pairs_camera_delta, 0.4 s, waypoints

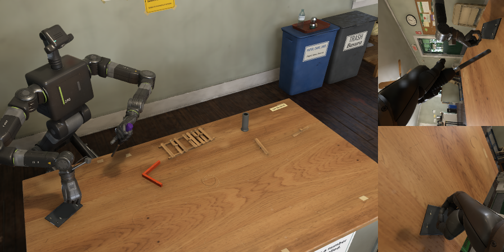R -539 342 1568, -33 58 74, 50 77 -38, 0, tips 18 40 106, 19 51 108, 7 45 63, -10 43 56, -22 42 51. L -281 86 1550, 36 89 -29, 75 -8 66, 0, tips 64 -96 79, 21 -30 75, 5 -27 64, -11 -25 60, -29 -45 74. Base. Camera 2001, -5 -80 -59

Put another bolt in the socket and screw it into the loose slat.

R: position x=+20 y=-22 z=+14 rotation rx=+8.1 ry=-20.3 rz=-14.5 grip=+1 thumb thumb_x=+2 thumb_y=+16 thumb_z=-10 index index_x=+3 index_y=-15 index_z=-12 middle middle_x=+0 middle_y=+0 middle_z=+0 ring ring_x=+0 ring_y=+0 ring_z=+0 little little_x=+0 little_y=+0 little_z=+0 | L: position x=+0 y=-1 z=+0 rotation rx=+0.2 ry=-0.1 rz=+0.1 thumb thumb_x=+0 thumb_y=+0 thumb_z=+1 index index_x=+0 index_y=+0 index_z=-3 middle middle_x=+0 middle_y=-2 middle_z=-2 ring ring_x=+0 ring_y=-1 ring_z=-3 little little_x=+0 little_y=+0 little_z=+0 | base forward=+0 left=+0 turn_left=+0.0
